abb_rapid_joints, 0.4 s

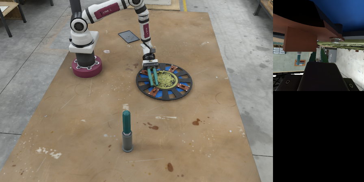R joints -14 63 109 -111 82 -32, 394 -133 797, 24 -90 -36, 97 26 -1, 14. Camera 385 -996 1563, -7 72 -69, 100 10 0
MoveAbsJ [-14.4,63.4,109.3,-111.0,81.7,-31.8], vmax, fine, tool0;
g_MoveTo 14.5;

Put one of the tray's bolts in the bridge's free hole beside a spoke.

g_MoveTo 11.6;
